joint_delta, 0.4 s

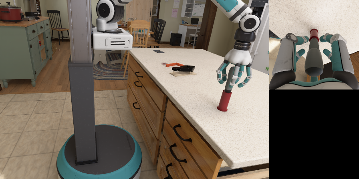R joints 38 49 77 0 54 52, 562 -400 907, 0 0 -100, 0 -100 0, 60, tips 0 -38 147, 37 -12 147, 23 31 147, -22 30 147, -37 -12 147. Torso joints 695. Base. Camera -55 -1029 1184, 24 88 -41, 97 -23 6

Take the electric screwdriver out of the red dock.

R500514503500481500501t500500500i499500499m500499500r500500500l500500500 B500500500
